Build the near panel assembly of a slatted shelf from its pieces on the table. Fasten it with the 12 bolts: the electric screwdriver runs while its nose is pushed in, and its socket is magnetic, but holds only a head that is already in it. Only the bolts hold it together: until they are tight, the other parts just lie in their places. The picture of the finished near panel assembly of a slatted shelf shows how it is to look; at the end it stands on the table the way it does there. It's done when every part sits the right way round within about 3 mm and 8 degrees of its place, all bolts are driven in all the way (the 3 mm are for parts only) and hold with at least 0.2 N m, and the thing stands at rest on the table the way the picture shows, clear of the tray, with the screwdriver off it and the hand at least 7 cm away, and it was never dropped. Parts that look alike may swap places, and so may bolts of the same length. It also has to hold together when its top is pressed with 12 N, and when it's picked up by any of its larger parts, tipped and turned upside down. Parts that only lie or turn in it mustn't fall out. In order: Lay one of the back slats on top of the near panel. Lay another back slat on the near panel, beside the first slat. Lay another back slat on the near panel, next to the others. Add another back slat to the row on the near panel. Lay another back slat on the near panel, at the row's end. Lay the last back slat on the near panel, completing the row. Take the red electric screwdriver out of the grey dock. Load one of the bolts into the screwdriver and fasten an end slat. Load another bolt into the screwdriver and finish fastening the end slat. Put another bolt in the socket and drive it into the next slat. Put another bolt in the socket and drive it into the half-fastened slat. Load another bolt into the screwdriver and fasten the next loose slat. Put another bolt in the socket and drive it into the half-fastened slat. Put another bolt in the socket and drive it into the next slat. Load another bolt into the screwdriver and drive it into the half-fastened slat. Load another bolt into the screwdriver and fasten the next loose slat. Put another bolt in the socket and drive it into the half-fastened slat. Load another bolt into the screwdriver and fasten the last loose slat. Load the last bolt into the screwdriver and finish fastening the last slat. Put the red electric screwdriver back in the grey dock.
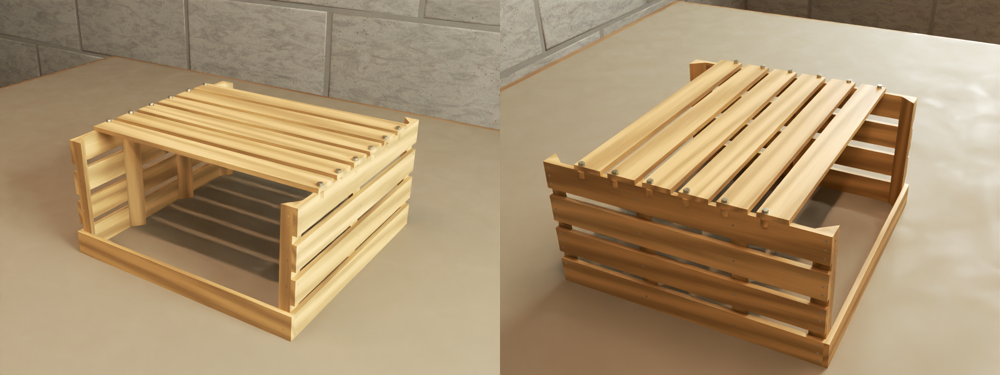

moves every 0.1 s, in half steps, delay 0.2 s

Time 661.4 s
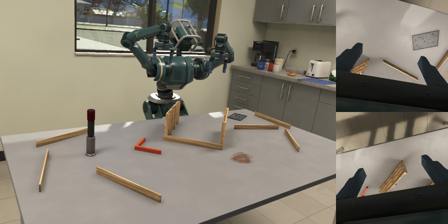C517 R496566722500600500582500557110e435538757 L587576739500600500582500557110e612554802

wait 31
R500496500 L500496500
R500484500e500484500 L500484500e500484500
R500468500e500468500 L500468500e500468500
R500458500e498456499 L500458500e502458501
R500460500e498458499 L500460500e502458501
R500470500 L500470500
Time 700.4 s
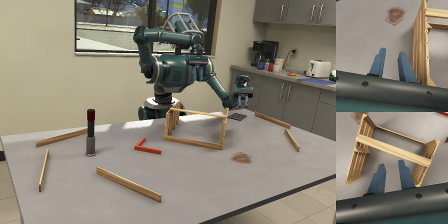C517 R547575643512593464406499466025e466525673 L619612661492561421402508516025e617631758

L506504501
L502500501501498503500
hold
L500500500
hold
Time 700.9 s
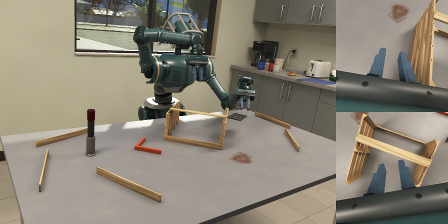C517 R547575643512593464406499466025e466525673 L621614662491562422401499510025e616632758

hold
Le510496507
Le532484521
Le548472529
Le552466531
Le550462530
Le546460528
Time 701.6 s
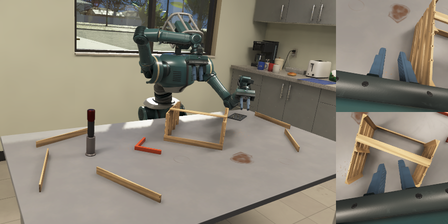C517 R547575643512593464406499466025e466525673 L620614662491562422401499510025e625627763

hold
Le512488508
hold
hold
hold
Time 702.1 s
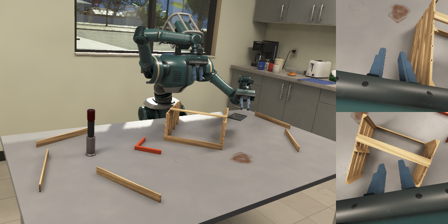C517 R547575643512593464406499466025e466525673 L620614662491562422401499510025e631621767

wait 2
B500502500
B500507500
B500512500
B500517500
B501521500
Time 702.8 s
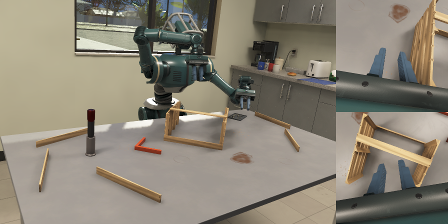C517 R548575644512593464406499466025e468525674 L622614663491562422401499511025e633621768

B501526500
B501529500
B500532500
B501534500
B501536501
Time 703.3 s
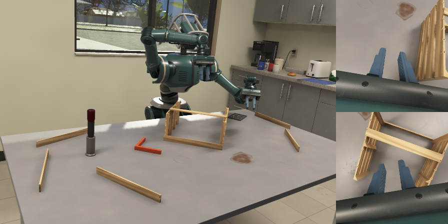C517 R560575651512593464406499466025e480525682 L633614670491562422401499511025e645621776

B501537501
B501537500
B501537500
B500535500
B500533500
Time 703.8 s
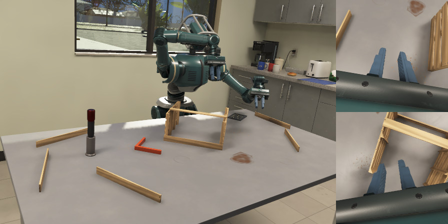C517 R576575662512593464406499466025e497525693 L650614681491562422401499511025e662621787

B501531500
B501528500
B501523500
B500519500
B500514500
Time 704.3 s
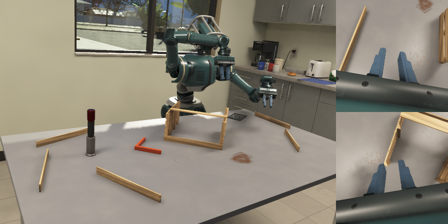C517 R591575671512593464406499466025e510525701 L664614690491562422401499510025e675621796

B500509500
B500504500
hold
hold
hold
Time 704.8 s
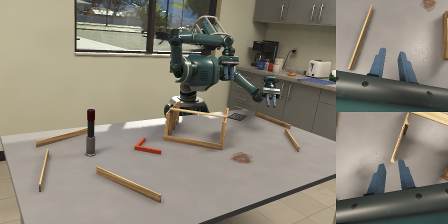C517 R595575674512593464406499466025e514525704 L668614693491562422401499510025e679621798

hold
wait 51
L503502499
L507506499
L518516500
L528526498
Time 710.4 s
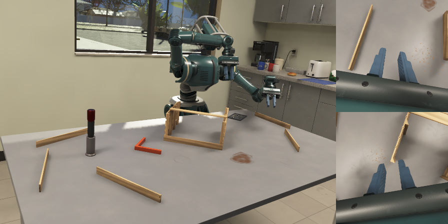C517 R595575674512593464406499466025e514525704 L669615693491562422401499511025e679621798

L542536497
L553542493
L562550489
L566556484
L564556485500502500500
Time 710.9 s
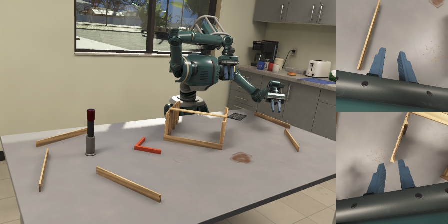C517 R595575674512593464406499466025e514525704 L681625691491562422401499511025e679622801

L556550491
L547538492498500499500
L537528494
L523516494
L513508497
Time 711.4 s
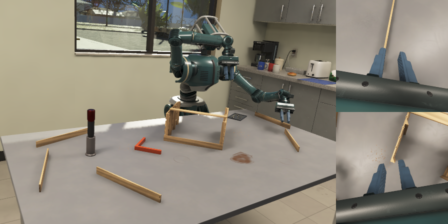C517 R595575674512593464406499466025e514525704 L695637688490562422401499512025e678623800

L504504500
hold
hold
hold
hold
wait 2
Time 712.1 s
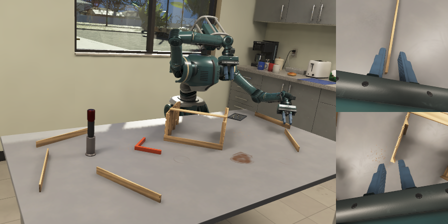C517 R595575674512593464406499466025e514525704 L696638688490562422401499511025e678622800

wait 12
L501502498
L501504498
L499506497
L500510496
L499514493
L500518491
L498524490
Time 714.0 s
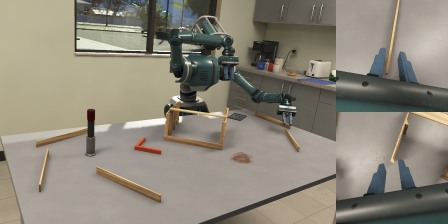C517 R595575674512593464406499466025e514525704 L696640687490562422401499512025e678623799

L498532486
L498538481
L498536481
L499528484
L501520489
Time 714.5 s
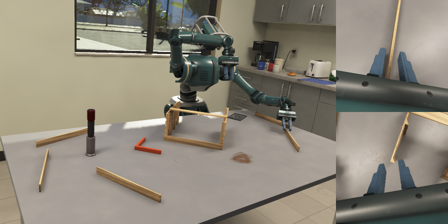C517 R595575674512593464406499466025e514525704 L696649683490562422401499512025e675624795

L499512493
hold
hold
L500500500500500500475
hold
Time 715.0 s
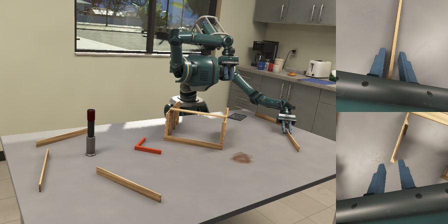C517 R595575674512593464406499466025e514525704 L696652681490562422401499512025e674625793

hold
hold
hold
hold
hold
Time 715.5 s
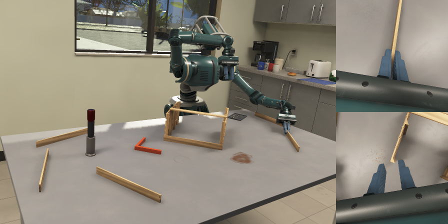C517 R595575674512593464406499466025e514525704 L696652681490562422401499512005e674625793

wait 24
R498500499
R495496497500502500500 L499496502
R485492490499504497500e485514490 L501490503
R466484478498508495500e466522487 L500478504
R447478468496514494500 L498460504
R432468461497520492500e440516503 L493442505
R422464456497522489500 L486430506
